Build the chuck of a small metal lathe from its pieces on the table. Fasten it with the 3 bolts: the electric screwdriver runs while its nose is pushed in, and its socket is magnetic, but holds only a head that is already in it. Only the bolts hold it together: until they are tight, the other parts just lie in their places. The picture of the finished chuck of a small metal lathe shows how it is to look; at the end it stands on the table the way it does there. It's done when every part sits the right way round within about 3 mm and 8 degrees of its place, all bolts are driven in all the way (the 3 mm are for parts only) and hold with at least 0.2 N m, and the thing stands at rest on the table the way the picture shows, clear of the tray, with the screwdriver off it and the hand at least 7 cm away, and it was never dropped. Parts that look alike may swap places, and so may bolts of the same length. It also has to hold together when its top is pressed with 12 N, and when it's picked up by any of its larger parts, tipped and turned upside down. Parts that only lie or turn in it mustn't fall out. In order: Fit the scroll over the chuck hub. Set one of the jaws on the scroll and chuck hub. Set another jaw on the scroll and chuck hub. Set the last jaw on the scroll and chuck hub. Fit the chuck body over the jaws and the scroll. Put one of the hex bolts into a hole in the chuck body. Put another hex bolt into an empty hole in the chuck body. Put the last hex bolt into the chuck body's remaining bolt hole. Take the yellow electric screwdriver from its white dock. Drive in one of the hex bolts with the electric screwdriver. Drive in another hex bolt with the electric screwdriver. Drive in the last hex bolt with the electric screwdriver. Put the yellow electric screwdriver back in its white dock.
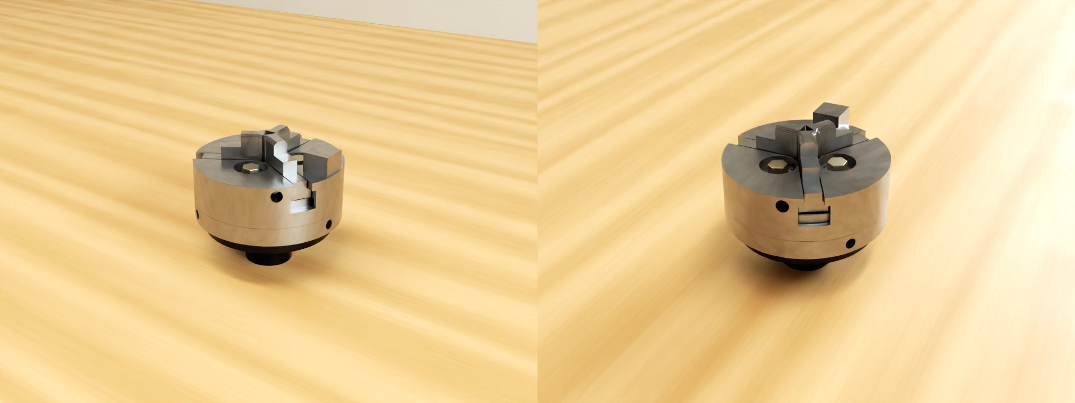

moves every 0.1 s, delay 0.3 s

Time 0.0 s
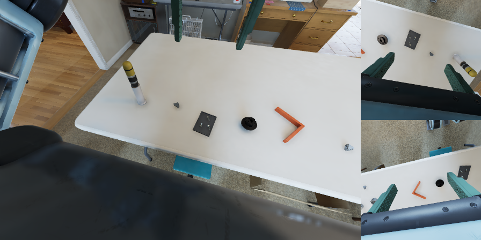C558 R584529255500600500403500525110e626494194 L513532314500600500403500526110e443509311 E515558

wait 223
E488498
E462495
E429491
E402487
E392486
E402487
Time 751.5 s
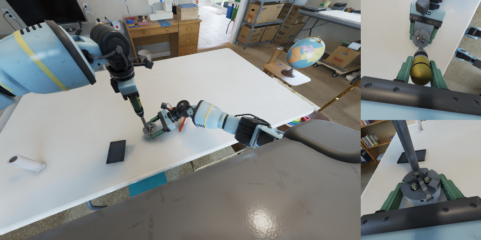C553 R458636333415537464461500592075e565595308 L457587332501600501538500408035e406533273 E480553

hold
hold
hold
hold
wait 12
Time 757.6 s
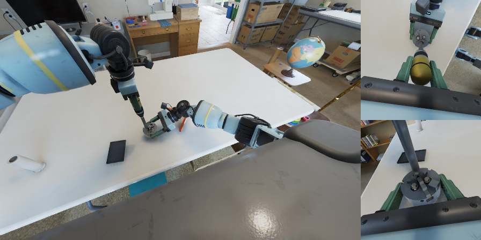C553 R458636333415537464461500592075e565596308 L457588332501600501538500408035e406534273 E480553

L500505500
L500505500
L500506500
L500506500
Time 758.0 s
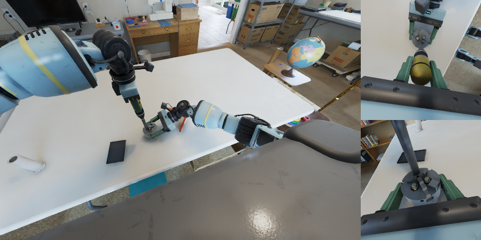C553 R458636333415537464461500592075e565595308 L457590331501600501538500408035e406535273 E480553

L500505500
hold
L500505500
hold
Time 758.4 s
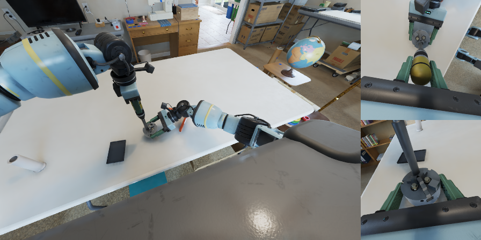C553 R458636333415537464461500592075e564596308 L457591332501600501538500408035e406536273 E480553

L500506499
hold
hold
L500505500
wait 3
L500506500
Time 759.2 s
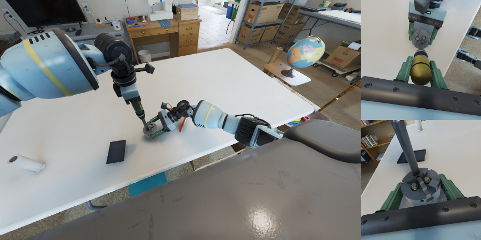C553 R458636333415537464461500592075e564596308 L457592332501600501538500408035e406536273 E480553

hold
hold
hold
hold
L500505500
hold
hold
L500506499
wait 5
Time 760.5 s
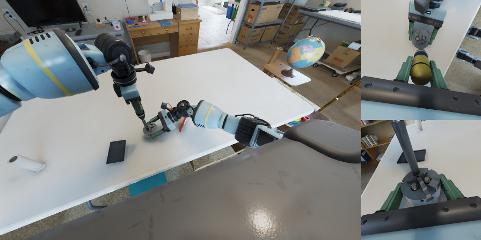C553 R458636333415537464461500592075e564596308 L457592332501600501538500408035e406536273 E480553

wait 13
Le499532501
hold
L499506500
L499505500
hold
L499506500
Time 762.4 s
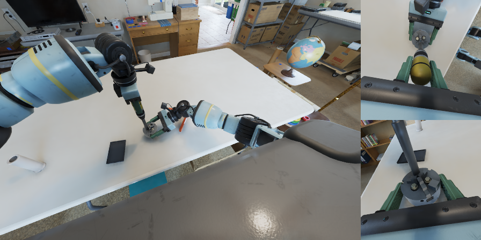C553 R458636333415538464461500592075e565596308 L457592332501600501538500408035e406543274 E480553

L499506499
hold
L500506499
L501506499
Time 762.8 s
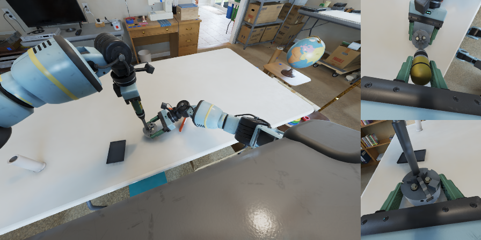C553 R458636333415538464461500592075e564596308 L457592332501600501538500408035e406543273 E480553

hold
L501506500
hold
L500506501
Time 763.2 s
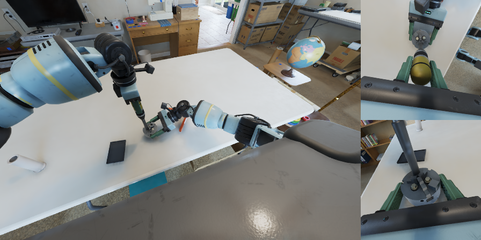C553 R458636333415537464461500592075e564596308 L457592331501600501539501408035e406543273 E480553

hold
L499506500
hold
L498506500
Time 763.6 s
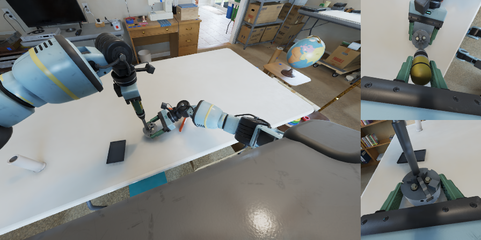C553 R458636333415537464461500592075e564596308 L457592332501600501538500408035e406543274 E480553

L499506499
hold
hold
L500506500
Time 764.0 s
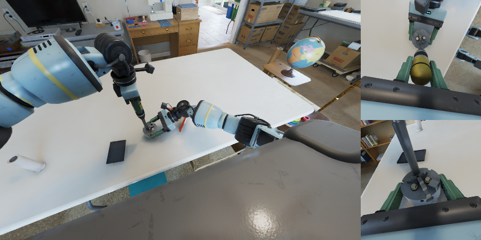C553 R458636333415538464461500592075e564596308 L457592332501600501538500408035e406543273 E480553

hold
hold
Le500509500
hold
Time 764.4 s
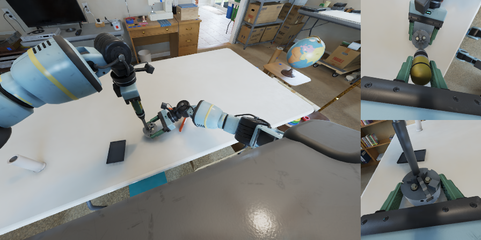C553 R458636333415537464461500592075e564596308 L457592332501600501538500408035e406543274 E480553

hold
hold
hold
hold
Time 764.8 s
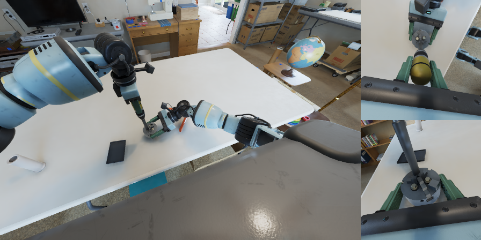C553 R458636333415537464461500592075e565596308 L457592332501600501538500408035e406544274 E480553

L499506499
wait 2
L500506499
L501506499
hold
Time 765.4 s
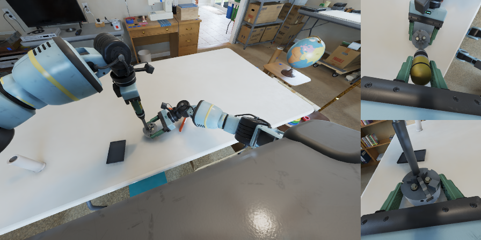C553 R458636333415537464461500592075e565596308 L457592332501600501539501408035e406545273 E480553

L501506500
L500506501
hold
L499505501
L498505501
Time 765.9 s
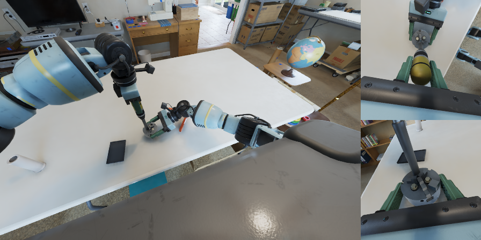C553 R458636333415537464461500592075e565596308 L458592331501600501538500408035e406545274 E480553

L498505500
hold
L499506500
hold
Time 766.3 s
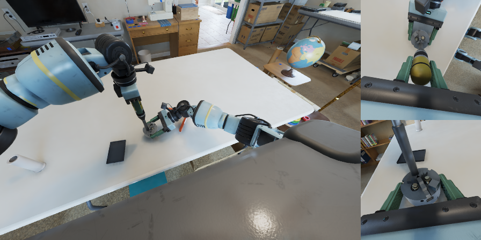C553 R458636333414538465462500592075e565596308 L457592332502600499539499408035e406545274 E480553

hold
hold
hold
hold
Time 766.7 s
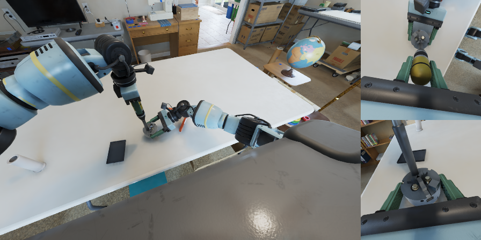C553 R458636333415538464461499592075e565596308 L457592331502600500538499408035e406545274 E480553

hold
hold
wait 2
L500506501
hold
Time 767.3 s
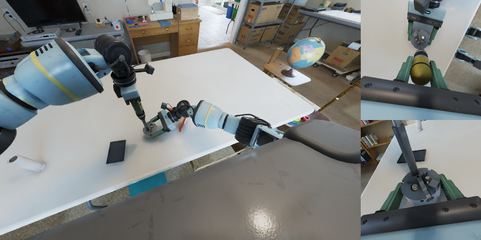C553 R458636333415538464461499592075e565596308 L457592331502600500538499408035e406545274 E480553

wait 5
L499505501
hold
L499506501
hold
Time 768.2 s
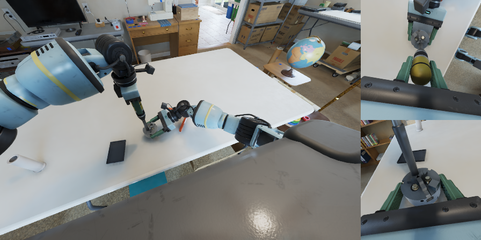C553 R458636333415537464461499592075e565596308 L458592331502600499538499408035e406545274 E480553

hold
hold
hold
Le499508499
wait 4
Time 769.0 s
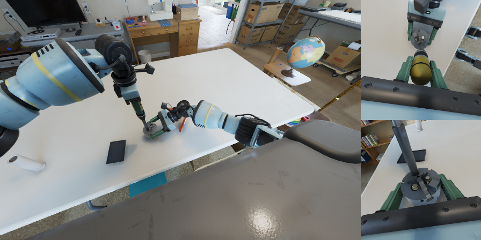C553 R458636333415538464461499592075e565596308 L458592331502600500538499408035e406546274 E480553

hold
hold
hold
hold
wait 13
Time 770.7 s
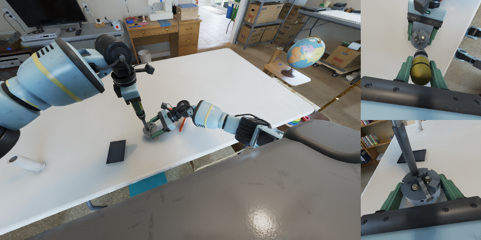C553 R458636333415537464461499592075e565596308 L457592331502600499538499408035e406546274 E480553

hold
hold
hold
hold
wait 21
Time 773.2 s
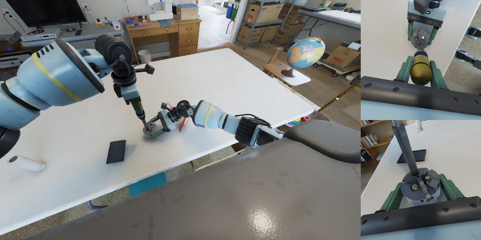C553 R458636333415537464461499592075e565596308 L457592331502600499538499408035e406546274 E480553

hold
hold
hold
hold
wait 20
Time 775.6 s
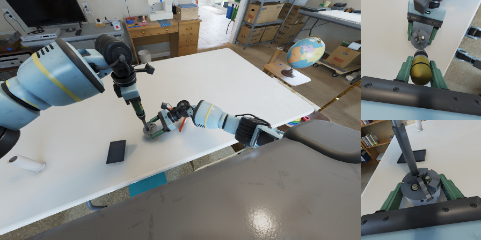C553 R458636333415537464461499592075e565596308 L457592331502600499538499408035e406546274 E480553

hold
hold
hold
hold
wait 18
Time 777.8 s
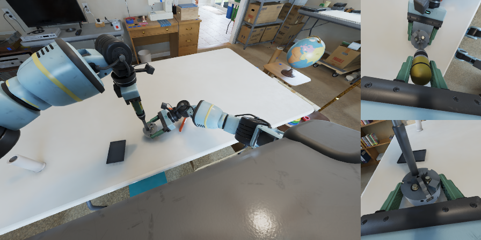C553 R458636333415537464461499592075e565596308 L457592331502600499538499408035e406546274 E480553

Le499507499
hold
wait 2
L499505501
hold
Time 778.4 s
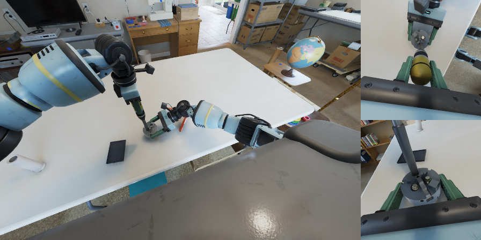C553 R458636333415537464461499592075e565596308 L457592331502600499538499408035e407547274 E480553

hold
hold
hold
hold
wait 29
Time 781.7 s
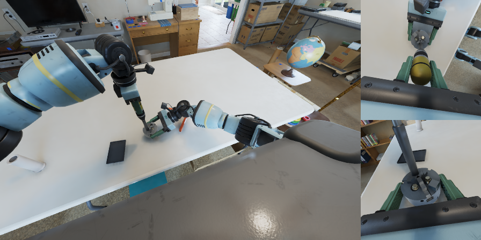C553 R458636333415537464461499592075e565595308 L457592331502600499538499408035e407547274 E480553

hold
hold
hold
hold
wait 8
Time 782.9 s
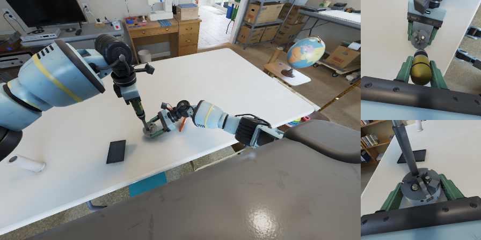C553 R458636333415537464461499592075e565595308 L457592331502600499538499408035e407547274 E480553

hold
hold
hold
hold
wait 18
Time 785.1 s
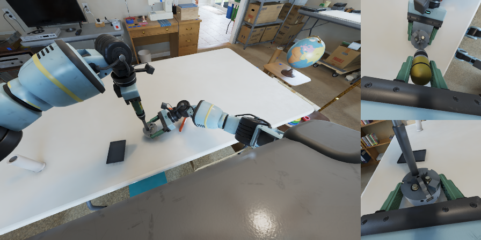C553 R458636333415537464461499592075e565595308 L457592331502600499538499408035e407547274 E480553

hold
hold
hold
hold
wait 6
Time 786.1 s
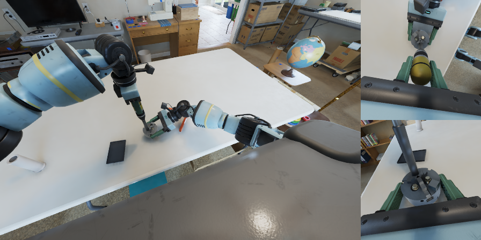C553 R458636333415537464461499592075e565595308 L457592331502600499538499408035e407547274 E480553

hold
hold
hold
hold
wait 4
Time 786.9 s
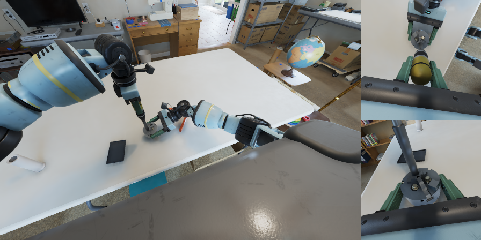C553 R458636333415537464461499592075e565595308 L457592331502600499538499408035e407547274 E480553

hold
hold
hold
L500505500
L500505500
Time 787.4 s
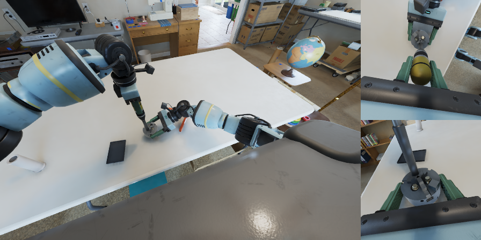C553 R458636333415537464461499592075e565596308 L457592331502600500538499408035e407547274 E480553

hold
hold
L499506501
hold
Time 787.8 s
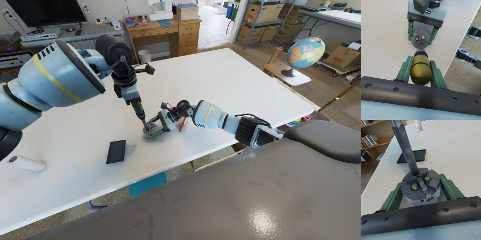C553 R458636333415538464461500592075e565595308 L458592331501600500538500408035e407547274 E480553

hold
hold
hold
hold
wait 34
